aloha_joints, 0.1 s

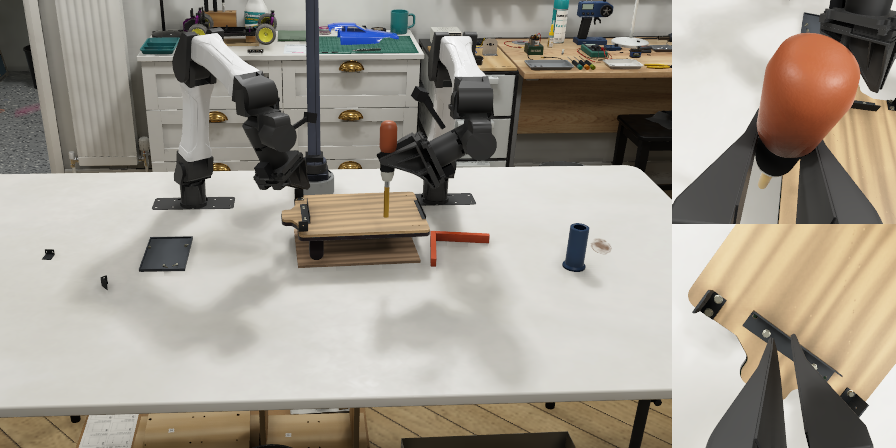R joints 33 11 93 69 68 71, 285 -29 145, -11 38 -92, 60 76 24, 11. L joints 0 14 89 69 27 95, 416 128 257, 7 -89 -45, -100 -4 -7, 29. Camera 1876 -40 835, -90 5 -44, 5 100 0
[0.002, 0.238, 1.548, 1.197, 0.473, 1.666, 0.39, 0.582, 0.199, 1.621, 1.196, 1.184, 1.239, 0.15]

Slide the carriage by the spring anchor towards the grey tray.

[-0.110, 0.253, 1.525, 1.200, 0.473, 1.679, 0.26, 0.656, 0.231, 1.538, 1.230, 1.317, 1.131, 0.20]
